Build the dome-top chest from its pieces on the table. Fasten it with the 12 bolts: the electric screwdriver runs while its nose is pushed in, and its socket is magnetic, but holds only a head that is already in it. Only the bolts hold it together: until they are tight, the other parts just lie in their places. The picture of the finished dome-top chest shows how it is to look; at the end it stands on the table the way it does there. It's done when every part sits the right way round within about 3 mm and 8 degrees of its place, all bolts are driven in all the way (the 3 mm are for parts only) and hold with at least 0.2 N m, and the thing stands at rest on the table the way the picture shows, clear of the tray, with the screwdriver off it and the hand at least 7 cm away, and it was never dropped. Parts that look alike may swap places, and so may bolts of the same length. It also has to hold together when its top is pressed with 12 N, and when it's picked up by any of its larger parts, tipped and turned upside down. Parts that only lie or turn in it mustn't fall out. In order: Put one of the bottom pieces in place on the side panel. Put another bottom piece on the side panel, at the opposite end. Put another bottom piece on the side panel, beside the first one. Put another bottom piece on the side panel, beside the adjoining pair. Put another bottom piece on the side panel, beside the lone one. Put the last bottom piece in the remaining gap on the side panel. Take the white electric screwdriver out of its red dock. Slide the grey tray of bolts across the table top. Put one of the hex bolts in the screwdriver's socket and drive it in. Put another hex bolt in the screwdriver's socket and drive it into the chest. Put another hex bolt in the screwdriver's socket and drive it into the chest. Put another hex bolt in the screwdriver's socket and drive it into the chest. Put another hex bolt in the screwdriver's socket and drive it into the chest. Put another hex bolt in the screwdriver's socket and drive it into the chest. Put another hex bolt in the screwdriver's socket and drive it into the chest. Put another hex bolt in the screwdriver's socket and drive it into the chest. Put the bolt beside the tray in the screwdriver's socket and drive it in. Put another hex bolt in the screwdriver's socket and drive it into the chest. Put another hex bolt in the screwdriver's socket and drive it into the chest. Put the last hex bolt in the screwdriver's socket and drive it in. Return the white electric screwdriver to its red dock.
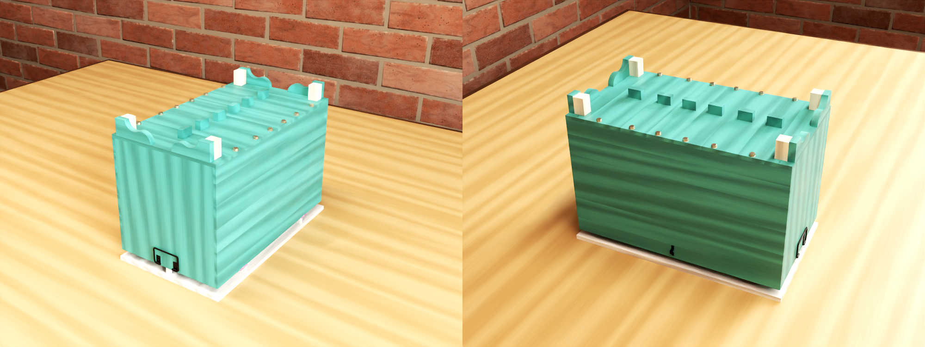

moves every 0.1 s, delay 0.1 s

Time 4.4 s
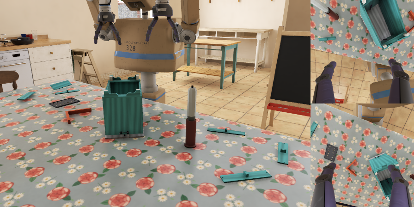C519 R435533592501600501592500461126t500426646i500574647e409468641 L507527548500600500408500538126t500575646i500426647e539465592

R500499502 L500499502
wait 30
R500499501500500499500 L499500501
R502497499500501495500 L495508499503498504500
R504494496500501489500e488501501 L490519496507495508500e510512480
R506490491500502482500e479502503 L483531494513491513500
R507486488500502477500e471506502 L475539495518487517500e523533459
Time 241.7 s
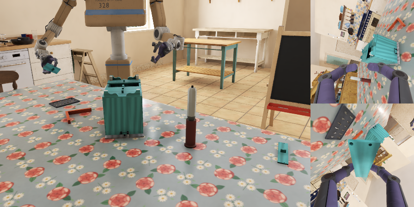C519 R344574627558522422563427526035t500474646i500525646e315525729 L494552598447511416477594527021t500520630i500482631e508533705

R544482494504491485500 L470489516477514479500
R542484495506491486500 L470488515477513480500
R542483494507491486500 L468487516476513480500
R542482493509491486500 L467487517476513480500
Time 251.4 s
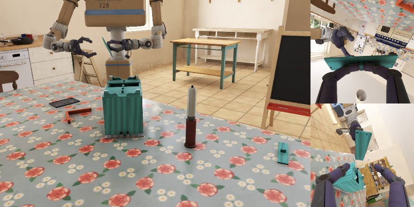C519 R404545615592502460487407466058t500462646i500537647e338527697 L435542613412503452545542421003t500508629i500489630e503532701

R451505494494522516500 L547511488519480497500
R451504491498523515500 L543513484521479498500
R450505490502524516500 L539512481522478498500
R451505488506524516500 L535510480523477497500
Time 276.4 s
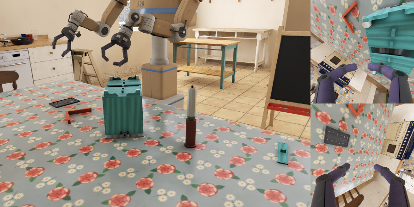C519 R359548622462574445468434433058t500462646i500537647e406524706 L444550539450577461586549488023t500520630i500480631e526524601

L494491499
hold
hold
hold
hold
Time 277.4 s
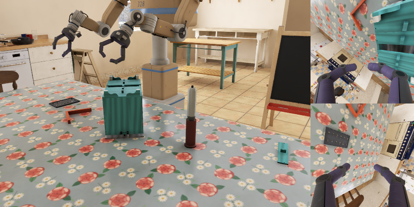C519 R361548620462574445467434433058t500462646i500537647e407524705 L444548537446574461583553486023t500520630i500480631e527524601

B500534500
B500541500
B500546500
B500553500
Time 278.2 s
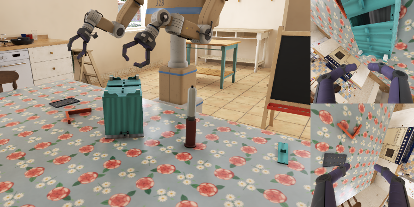C519 R394548593462574445468434433058t500462646i500537647e440524678 L477548510445574461583554486023t500520630i500480631e560524574

B500575500
B500575500
B500576500
B500576501
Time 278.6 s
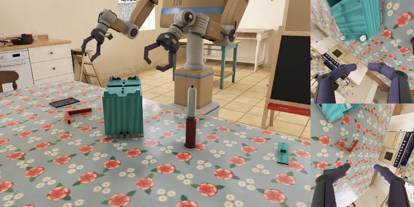C519 R418548573462574445468434433058t500462646i500537647e464524658 L501548490445574461583554486023t500520630i500480631e584524554

B500577501
B500576500
B500572500
B500571500
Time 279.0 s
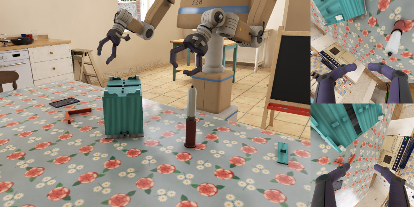C519 R439548556462574445468434433058t500462646i500537647e482524644 L522548473445574461583554486023t500520630i500480631e602524539

B500566501
B500563500
B500557500
B500552500
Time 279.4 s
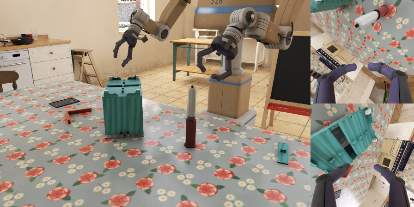C519 R462548537462574445468434433058t500462646i500537647e508524622 L546548454445574461583554486023t500520630i500480631e628524518

B500546501
B500540500
B500532500
B500525500
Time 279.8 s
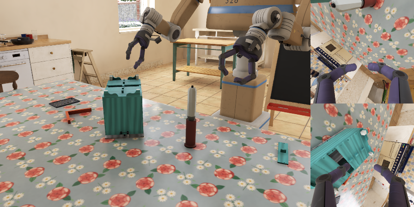C519 R474548527462574445468434432058t500462646i500537647e519524614 L558548444445574461583554486023t500520630i500480631e639524510

B500517500
B500509500
hold
hold
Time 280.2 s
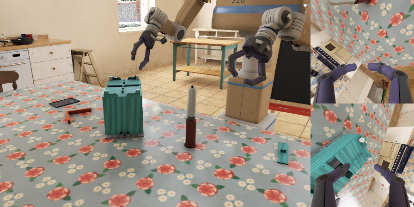C519 R479548523462574445468434433058t500462646i500537647e525524609 L562548440445574461583554486023t500520630i500480631e645524505

hold
hold
hold
hold
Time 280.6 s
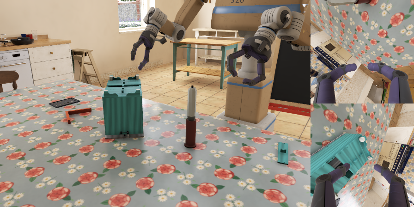C519 R478548524462574445468434433058t500462646i500537647e525524609 L562548441445574461583554486023t500520630i500480631e645524505

hold
hold
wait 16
L502500501501499500500t500501500i500499500
L503508500504496499500
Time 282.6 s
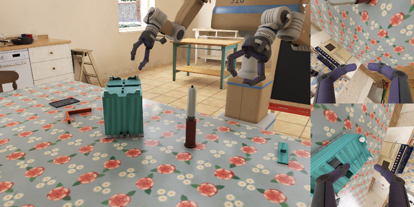C519 R478548524462574445468434433058t500462646i500537647e525524609 L562548441445574461583554486023t500520630i500480631e645524505

L506518501509493499500
L514528503513488498500t500501500
L524534507516485497500
L532537510516483496500
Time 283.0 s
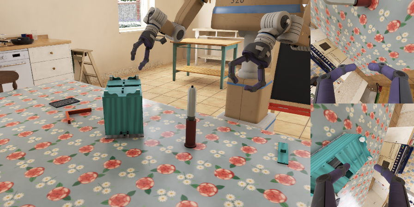C519 R478548524462574445468434433058t500462646i500537647e525524609 L564555441450579464584554500025t500521630i500479631e644524506

L535538512516483495500
L536537512515483495500
L537537512514483495500
L538537512513482494500
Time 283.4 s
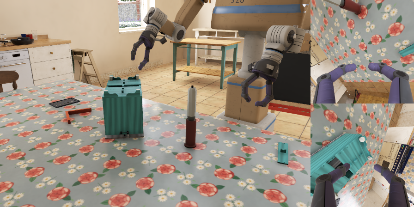C519 R478548524462574445468434433058t500462646i500537647e525524609 L580574446464590474583544536026t500522630i500479631e648529512

L538535512512482494500
L538536512512482493500
L538536512511483493500
L536536512511482493500
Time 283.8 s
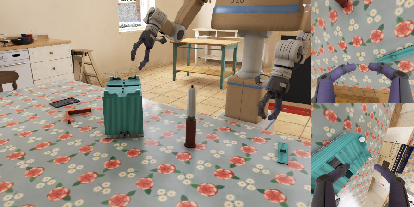C519 R478548524462574445468434433058t500462646i500537647e525524609 L595589451477596483573528562026t500522630i500479631e653532515

L536536512510481492500
L534538512509481491500
L531539512509481491500
L524536510508482492500
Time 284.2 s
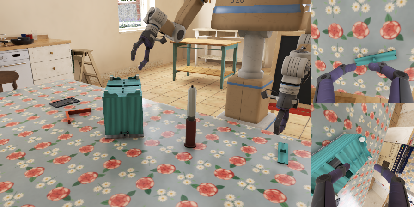C519 R478548524462574445468434433058t500462646i500537647e525524609 L610606457491599493556511582026t500522630i500479631e655532514

L516528505505486493500
L509522503503492495500
L503515501
L501508501
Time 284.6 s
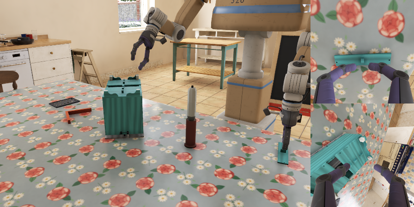C519 R478548524462574445468434433058t500462646i500537647e525524609 L616618459500600500541500591026t500522630i500479631e651529509

hold
hold
hold
hold
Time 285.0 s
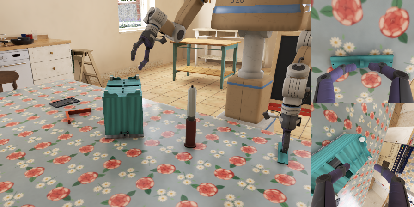C519 R478548524462574445468434433058t500462646i500537647e525524609 L616619459500600500542500591026t500522630i500479631e651529509

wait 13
L501499500
L500501501
L500502501500499501500
L500503502
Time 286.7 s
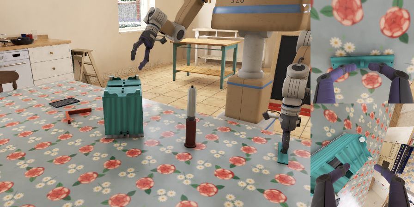C519 R478548524462574445468434433058t500462646i500537647e525524609 L616620459500600500542500591026t500522630i500479631e651529508

L501504501
L501503501
L501502501
L501501501
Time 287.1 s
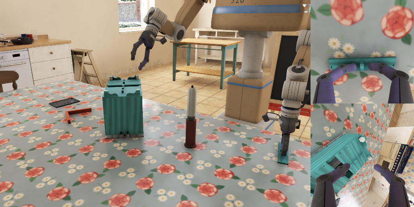C519 R478548524462574445468434433058t500462646i500537647e525524609 L615622459500600500541500591026t500522630i500479631e650528507

L500500500
L501498501
hold
hold
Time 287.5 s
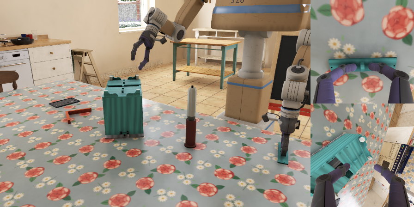C519 R478548524462574445468434433058t500462646i500537647e525524609 L615622459499600500541500591026t500522630i500480630e650528507

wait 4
Lt500495500i500505500
hold
Lt500495500i500505500
Lt500497500i500505500
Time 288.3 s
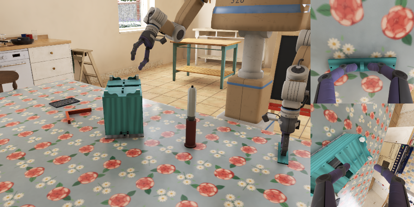C519 R478548524462574445468434433058t500462646i500537647e525524609 L615622459499600500541500591018t500517630i500483630e650528507

Lt500498500i500505500
Lt500498500i500505500
Lt500497500i500505500
Lt500496500i500505500
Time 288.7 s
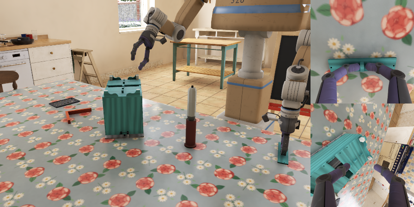C519 R478548524462574445468434433058t500462646i500537647e525524609 L615622459499600500541500591011t500515630i500488630e650528507

Lt500496500i500499500
Lt500496500i500499500
Lt500500499i500503498
Lt500499498i500508496
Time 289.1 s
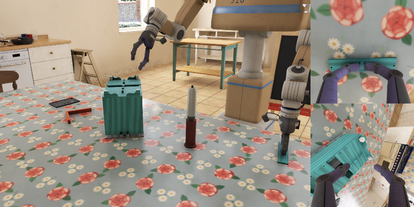C519 R478548524462574445468434433058t500462646i500537647e525524609 L615622459499600500541500591005t500511630i500489631e650528507

Lt500498497i500510495
hold
Lt500495498i500507497
L502498501
hold
